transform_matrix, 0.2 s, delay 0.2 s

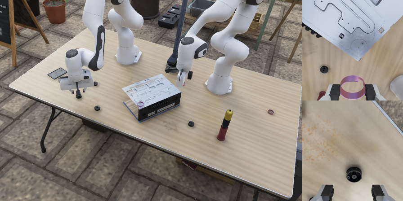R 593 -406 67, -1 0 -100, 65 -76 0, 56. L 355 179 192, 0 2 -100, -99 -12 0, 36. Camera 1611 505 1215, -68 -28 -68, -42 91 5
right matrix: 0.764 0.645 -0.005 0.593 0.645 -0.764 -0.005 -0.406 -0.007 0.000 -1.000 0.067; gripper: 0.056
left matrix: 0.115 -0.993 0.000 0.355 -0.993 -0.115 0.018 0.179 -0.018 -0.002 -1.000 0.192; gripper: 0.036

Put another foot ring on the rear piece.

right matrix: 0.764 0.645 -0.004 0.593 0.645 -0.764 -0.006 -0.407 -0.007 0.002 -1.000 0.059
left matrix: 0.112 -0.994 -0.001 0.348 -0.994 -0.112 0.006 0.147 -0.006 0.000 -1.000 0.157; gripper: 0.030
